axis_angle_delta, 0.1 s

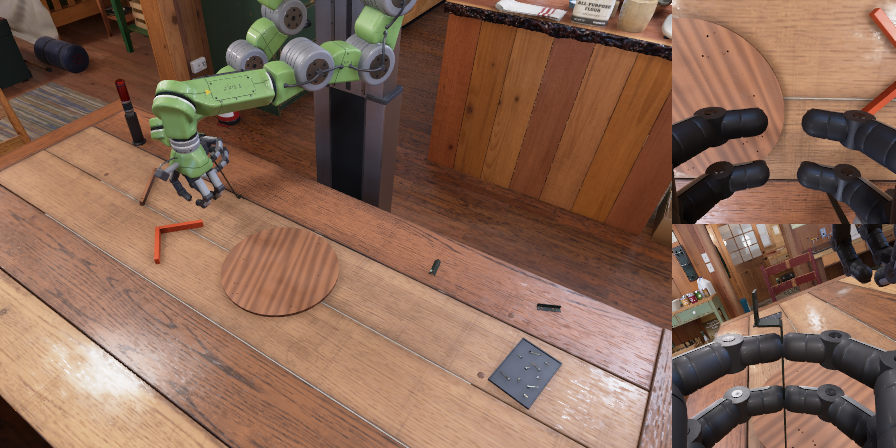R 442 -68 985, 17 99 -1, 94 -16 -31, 0, tips 18 -7 129, 18 6 130, -18 6 130, -18 -7 130. L 568 -1 989, -1 -1 -100, 0 -100 1, 18, tips 18 17 131, 18 -17 130, -18 -16 131, -18 16 130. Base. Camera 1108 758 1710, -61 -42 -68, -56 83 0

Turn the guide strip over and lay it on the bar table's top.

right position: 0.2 1.2 0.3; rotation: -0.14 -0.99 0.09 17.3; thumb: 0.0 0.7 -0.5; index: 0.0 -1.1 -0.8; middle: 0.0 -1.3 -0.9; ring: 0.0 1.3 -0.9
left position: 0.0 0.0 0.0; rotation: -0.26 -0.92 0.28 0.3; gripper: 1.9; thumb: 0.0 0.0 0.0; index: 0.0 0.0 0.0; middle: 0.0 0.0 0.0; ring: 0.0 0.0 0.0
base: 0.0 0.0 0.0
